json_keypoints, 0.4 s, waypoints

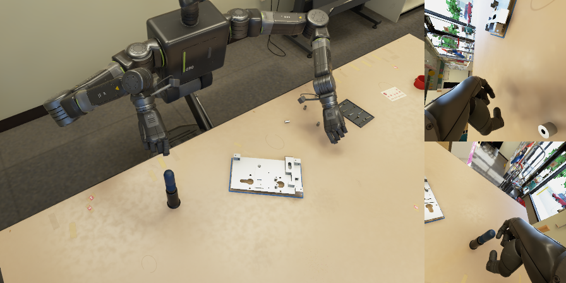R 437 -334 237, 1 0 -100, 98 -17 1, 16, tips 17 25 106, 17 69 108, 6 43 74, -10 40 66, -21 39 60. L 608 337 27, 40 38 -83, -69 73 0, 12, tips 17 -28 106, 17 -66 108, 6 -43 74, -10 -40 66, -21 -39 60. Base. Camera 1074 -558 1057, -54 35 -77, 54 84 0
{"right": {"points": [436.5, -333.5, 356.7, 419.4, -330.4, 236.6, 455.0, -336.7, 236.8], "thumb": [16.7, 25.0, 106.4], "index": [17.1, 69.1, 107.9], "middle": [6.0, 43.2, 74.0], "ring": [-10.2, 40.0, 66.0], "little": [-21.4, 39.0, 59.5]}, "left": {"points": [559.3, 292.2, 126.7, 596.7, 349.1, 26.6, 618.7, 325.8, 26.7], "thumb": [17.3, -27.7, 106.5], "index": [17.5, -66.2, 107.9], "middle": [6.3, -43.1, 73.6], "ring": [-9.7, -40.4, 65.9], "little": [-21.4, -39.1, 59.7]}, "base": [0.0, 0.0, 0.000]}

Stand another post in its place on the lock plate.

{"right": {"points": [436.0, -333.6, 356.6, 418.9, -330.3, 236.5, 454.4, -336.6, 236.7], "thumb": [16.7, 25.1, 106.4], "index": [16.8, 69.7, 107.6], "middle": [5.7, 43.3, 73.7], "ring": [-10.3, 40.3, 65.3], "little": [-21.2, 39.2, 59.1]}, "left": {"points": [506.3, 330.5, 171.1, 515.9, 356.5, 53.3, 533.9, 330.3, 53.2], "thumb": [17.0, -27.7, 106.9], "index": [17.4, -66.3, 107.9], "middle": [6.3, -43.1, 73.8], "ring": [-9.8, -40.5, 66.0], "little": [-21.3, -39.4, 59.9]}}
